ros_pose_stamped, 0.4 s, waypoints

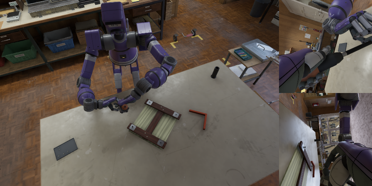R 538 -39 168, 40 71 -58, -67 66 34, 0, tips 18 38 106, 19 54 107, 6 44 64, -10 42 57. L 668 -21 278, 61 -19 -77, 10 98 -16, 0, tips 66 -95 79, 21 -30 73, 5 -26 65, -11 -25 60. Base. Camera 1161 64 1119, -61 3 -79, 11 99 -5
right_pose: {position: {x: 0.5384, y: -0.0388, z: 0.1680}, orientation: {x: -0.274, y: 0.845, z: 0.311, w: 0.338}}
right_gripper: {position: 0.0000}
right_thumb: {thumb_x: 0.0182, thumb_y: 0.0385, thumb_z: 0.1057}
right_index: {index_x: 0.0193, index_y: 0.0545, index_z: 0.1074}
right_middle: {middle_x: 0.0060, middle_y: 0.0444, middle_z: 0.0638}
right_ring: {ring_x: -0.0097, ring_y: 0.0420, ring_z: 0.0567}
left_pose: {position: {x: 0.6675, y: -0.0205, z: 0.2779}, orientation: {x: 0.021, y: 0.940, z: -0.095, w: 0.326}}
left_gripper: {position: 0.0000}
left_thumb: {thumb_x: 0.0655, thumb_y: -0.0954, thumb_z: 0.0789}
left_index: {index_x: 0.0214, index_y: -0.0295, index_z: 0.0727}
left_middle: {middle_x: 0.0053, middle_y: -0.0257, middle_z: 0.0653}
left_ring: {ring_x: -0.0108, ring_y: -0.0249, ring_z: 0.0598}
base: {forward: 0.0000, left: 0.0000, turn_left: 0.000}

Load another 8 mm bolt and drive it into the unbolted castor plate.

right_pose: {position: {x: 0.5455, y: -0.0348, z: 0.1730}, orientation: {x: -0.274, y: 0.845, z: 0.311, w: 0.338}}
right_thumb: {thumb_x: 0.0186, thumb_y: 0.0404, thumb_z: 0.1046}
right_index: {index_x: 0.0199, index_y: 0.0510, index_z: 0.1052}
right_middle: {middle_x: 0.0060, middle_y: 0.0445, middle_z: 0.0638}
right_ring: {ring_x: -0.0097, ring_y: 0.0412, ring_z: 0.0573}
left_pose: {position: {x: 0.6670, y: -0.0205, z: 0.2788}, orientation: {x: 0.021, y: 0.941, z: -0.094, w: 0.324}}
left_thumb: {thumb_x: 0.0643, thumb_y: -0.0963, thumb_z: 0.0798}
left_index: {index_x: 0.0214, index_y: -0.0296, index_z: 0.0686}
left_middle: {middle_x: 0.0057, middle_y: -0.0289, middle_z: 0.0606}
left_ring: {ring_x: -0.0108, ring_y: -0.0280, ring_z: 0.0553}
base: {forward: 0.0000, left: -0.0001, turn_left: 0.000}
